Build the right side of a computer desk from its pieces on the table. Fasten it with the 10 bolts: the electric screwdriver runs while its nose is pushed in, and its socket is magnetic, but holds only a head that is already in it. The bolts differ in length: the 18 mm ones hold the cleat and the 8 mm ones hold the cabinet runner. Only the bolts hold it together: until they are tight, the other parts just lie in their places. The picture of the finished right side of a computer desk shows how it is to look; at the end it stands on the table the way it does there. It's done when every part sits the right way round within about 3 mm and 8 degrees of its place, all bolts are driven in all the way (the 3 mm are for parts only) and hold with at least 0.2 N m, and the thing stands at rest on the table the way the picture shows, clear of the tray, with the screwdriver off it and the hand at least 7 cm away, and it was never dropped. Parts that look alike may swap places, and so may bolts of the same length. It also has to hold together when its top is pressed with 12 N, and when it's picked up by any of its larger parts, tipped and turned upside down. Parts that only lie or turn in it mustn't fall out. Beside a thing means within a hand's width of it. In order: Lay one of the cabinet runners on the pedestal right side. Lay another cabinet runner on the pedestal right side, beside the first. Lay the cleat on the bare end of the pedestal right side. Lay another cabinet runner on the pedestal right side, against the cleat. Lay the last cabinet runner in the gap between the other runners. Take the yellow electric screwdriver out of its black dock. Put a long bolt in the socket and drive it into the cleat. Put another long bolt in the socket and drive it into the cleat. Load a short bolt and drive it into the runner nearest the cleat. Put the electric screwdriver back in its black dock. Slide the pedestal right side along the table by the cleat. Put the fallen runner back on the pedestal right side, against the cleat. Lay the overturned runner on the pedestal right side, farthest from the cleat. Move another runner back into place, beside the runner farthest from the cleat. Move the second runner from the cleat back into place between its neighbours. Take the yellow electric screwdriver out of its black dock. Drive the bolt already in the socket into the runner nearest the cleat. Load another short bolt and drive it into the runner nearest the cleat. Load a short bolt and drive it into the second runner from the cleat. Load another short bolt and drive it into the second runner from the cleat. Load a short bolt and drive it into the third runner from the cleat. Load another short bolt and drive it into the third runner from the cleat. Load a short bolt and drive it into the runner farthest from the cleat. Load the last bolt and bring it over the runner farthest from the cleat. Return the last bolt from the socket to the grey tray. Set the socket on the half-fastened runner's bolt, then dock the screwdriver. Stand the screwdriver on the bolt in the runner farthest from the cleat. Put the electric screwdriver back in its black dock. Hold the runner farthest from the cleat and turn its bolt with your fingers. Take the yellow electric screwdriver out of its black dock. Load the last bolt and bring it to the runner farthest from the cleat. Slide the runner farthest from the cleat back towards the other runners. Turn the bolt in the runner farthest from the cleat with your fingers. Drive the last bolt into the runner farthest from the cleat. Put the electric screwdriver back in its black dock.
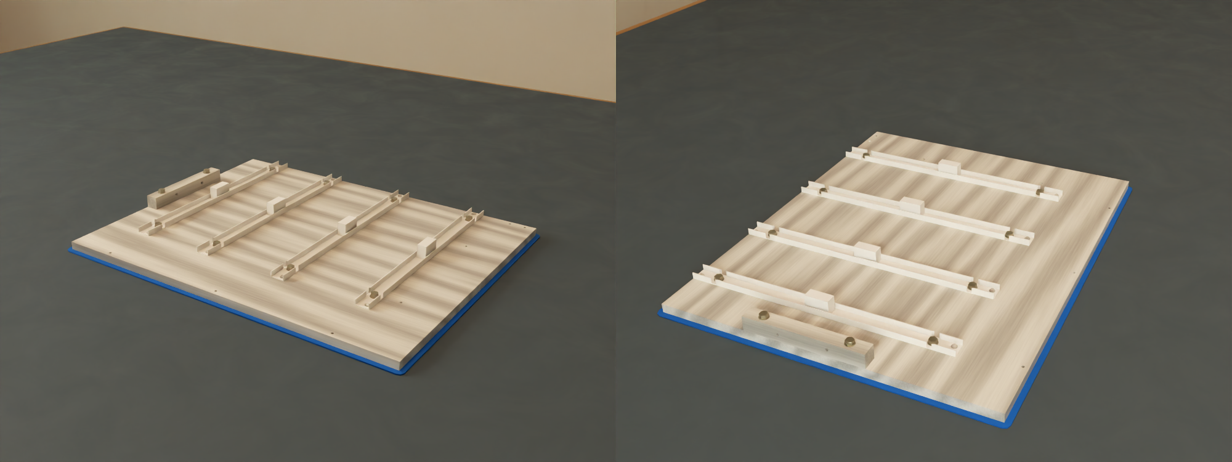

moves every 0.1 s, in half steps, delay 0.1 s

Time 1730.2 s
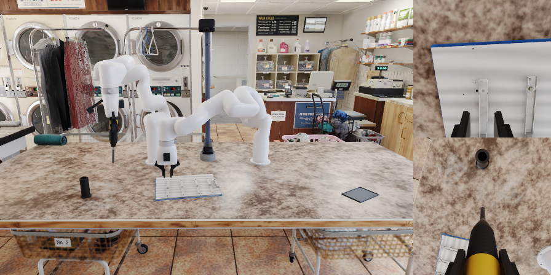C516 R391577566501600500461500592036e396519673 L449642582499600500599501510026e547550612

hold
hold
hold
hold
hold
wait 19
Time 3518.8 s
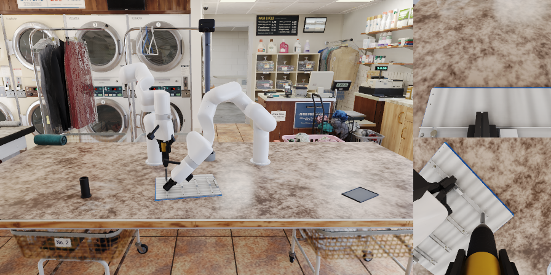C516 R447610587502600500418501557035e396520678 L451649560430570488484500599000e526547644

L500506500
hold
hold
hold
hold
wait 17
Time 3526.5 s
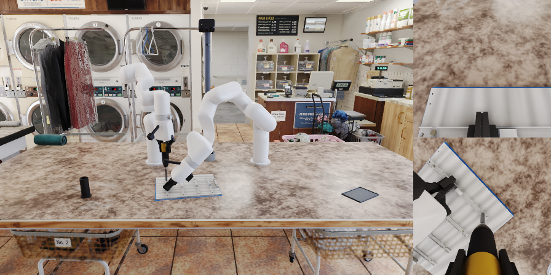C516 R447611588502600500418501557035e396520677 L451649560430571489484500599000e526547644

hold
hold
hold
L500508502
R500498500 L499500498
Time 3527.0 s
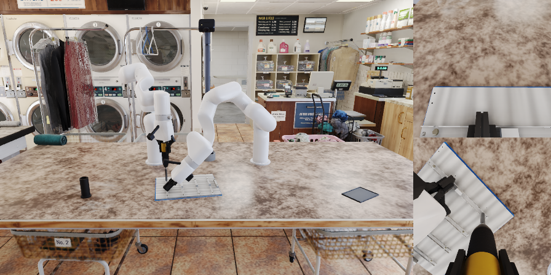C516 R447611587502600500418501557035e396520677 L451649560430571489484500599000e526547644

L500500498
hold
hold
hold
L500498500
L500500498
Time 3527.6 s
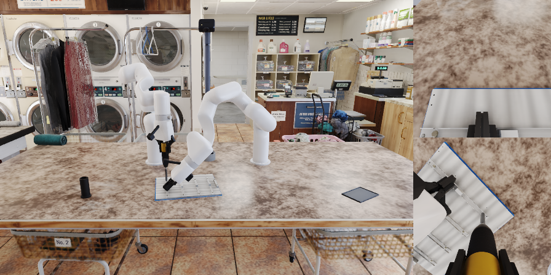C516 R447611587502600500418501557035e396520677 L451649560430571489484500599000e526547644

L500498498
hold
L500500500
hold
hold
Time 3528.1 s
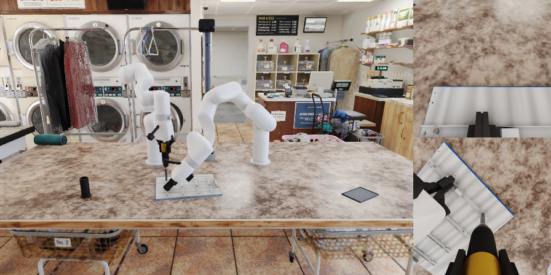C516 R447611587502600500418501557035e396520677 L451649560430571489484500599000e526547644

L500498500
hold
L500500500
hold
hold
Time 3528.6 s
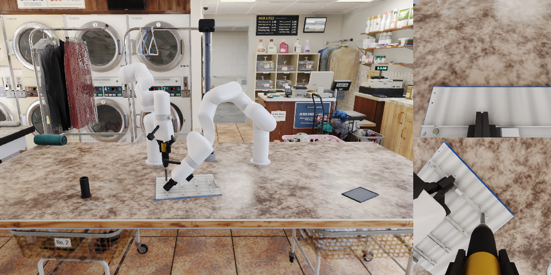C516 R447611587502600500418501557035e396520677 L451649560430571489484500599000e526547644

hold
L500498500
L500500500
hold
hold
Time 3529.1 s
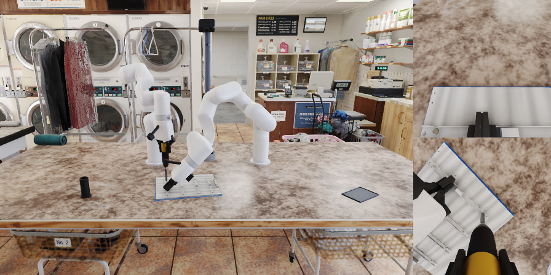C516 R447611587502600500418501557035e396520677 L451649560430571489484500599000e526547644

hold
L500498500
hold
L500500500
hold
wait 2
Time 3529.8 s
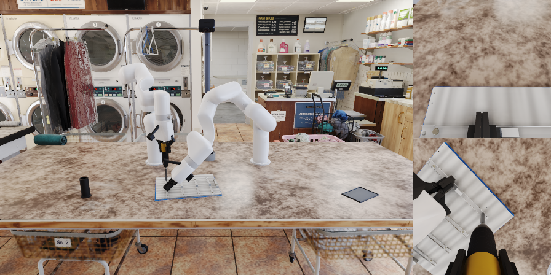C516 R447611587502600500418501557035e396520677 L451649560430571489484500599000e526547644

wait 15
R500496500
hold
R500494500
R500492500
R500490498
R500488500
R500486500
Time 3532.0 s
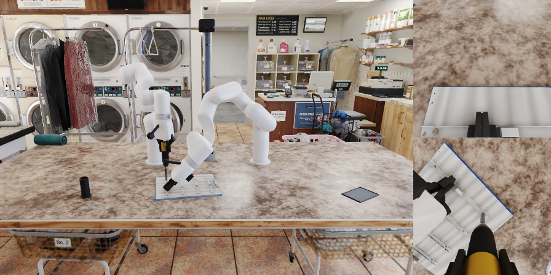C516 R447610587502600500418501557035e396520678 L451649560430571489484500599000e526547644

R500482500
R500480500
R500476500
R500480500
R500484498
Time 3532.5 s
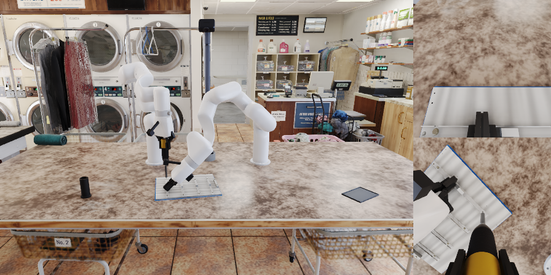C516 R447605588502600500418501557035e395520679 L451649560430571489484500599000e526547644

R500490500
hold
hold
hold
hold
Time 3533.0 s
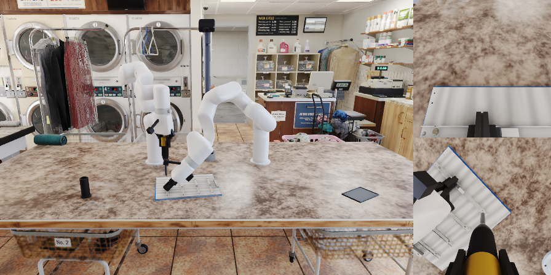C516 R447603588502600500418501557035e394521679 L451649560430571489484500599000e526547644

hold
hold
hold
hold
hold
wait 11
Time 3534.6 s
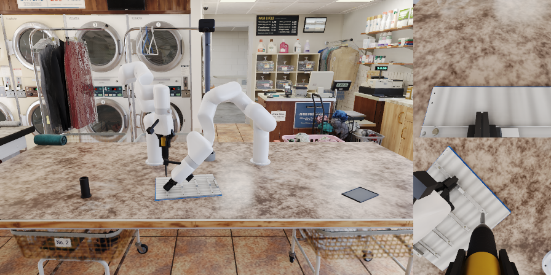C516 R447603588502600500418501557035e395521679 L451649560430571489484500599000e526547644

hold
hold
hold
hold
hold
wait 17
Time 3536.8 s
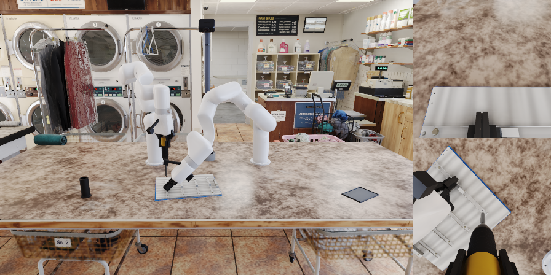C516 R447603588502600500418501557035e395521679 L451649560430571489484500599000e526547644

hold
hold
hold
hold
hold
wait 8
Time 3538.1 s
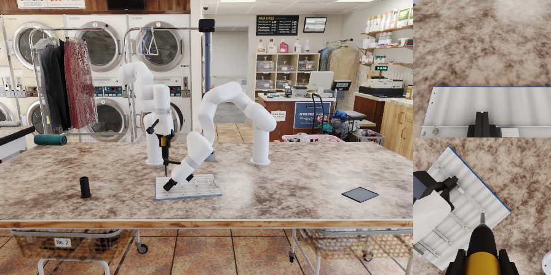C516 R447603588502600500418501557035e395521679 L451649560430571489484500599000e526547644

hold
hold
hold
hold
hold
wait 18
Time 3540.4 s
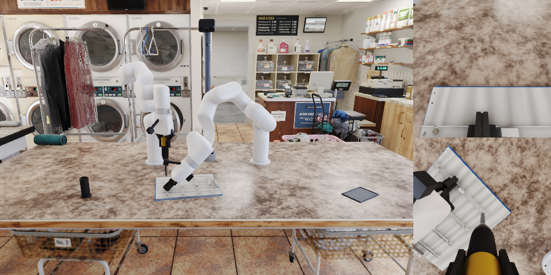C516 R447603588502600500418501557035e395521679 L451649560430571489484500599000e526547644

hold
hold
hold
hold
hold
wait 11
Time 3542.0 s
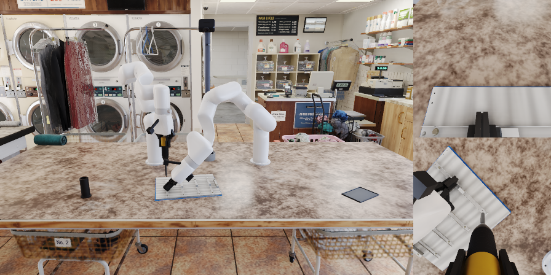C516 R447603588502600500418501557035e395521679 L451649560430571489484500599000e526547644

hold
hold
hold
hold
hold
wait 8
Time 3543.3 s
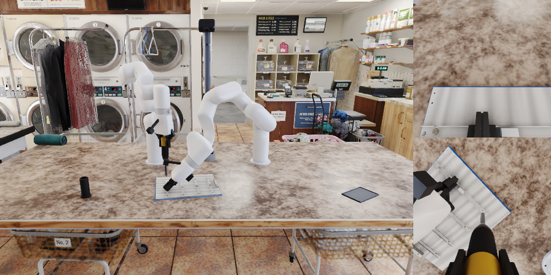C516 R447603588502600500418501557035e395521679 L451649560430571489484500599000e526547644

hold
hold
hold
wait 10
L498496500
L498486501
